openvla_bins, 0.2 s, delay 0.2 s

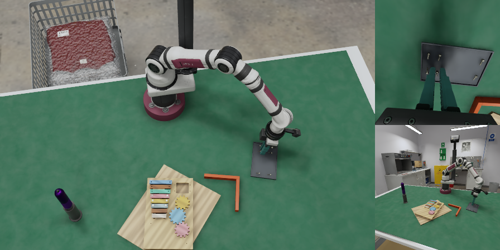R 291 96 1656, -11 49 86, -11 86 -50, 9. Camera 1504, -1 -50 -87

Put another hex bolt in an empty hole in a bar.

128 129 129 128 128 128 32
